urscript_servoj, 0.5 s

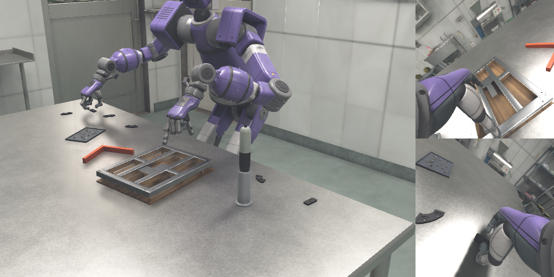R joints -13 53 33 111 57 -49 5, 364 -478 8, 0 0 -100, 100 -9 0, 15, tips 17 26 106, 17 68 108, 6 43 74, -10 40 66. L joints 51 51 -15 115 42 -80 28, 523 300 113, 0 0 -100, -100 0 0, 72, tips 15 12 123, 15 -106 124, 6 -44 74, -10 -40 66. Torso joints 384. Base. Camera 1462 1342 636, -67 -65 -35, -69 72 -1
servoj([-0.2266, 0.9234, 0.5760, 1.9318, 0.9908, -0.8485, 0.0849]) # right
rq_move(214) # right
set_thumb([0.017, 0.026, 0.106]) # right
set_index([0.017, 0.068, 0.108]) # right
set_middle([0.006, 0.043, 0.074]) # right
set_ring([-0.010, 0.040, 0.066]) # right
servoj([0.8863, 0.8979, -0.2556, 2.0017, 0.7305, -1.4045, 0.4967]) # left
rq_move(64) # left
set_thumb([0.015, 0.012, 0.123]) # left
set_index([0.015, -0.106, 0.124]) # left
set_middle([0.006, -0.044, 0.074]) # left
set_ring([-0.010, -0.040, 0.066]) # left
set_torso([0.384])
set_base([0.000, 0.000, 0.0000])

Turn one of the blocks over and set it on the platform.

servoj([-0.2138, 0.9165, 0.5511, 1.9165, 0.9734, -0.8336, 0.0905]) # right
set_index([0.016, -0.106, 0.124]) # left
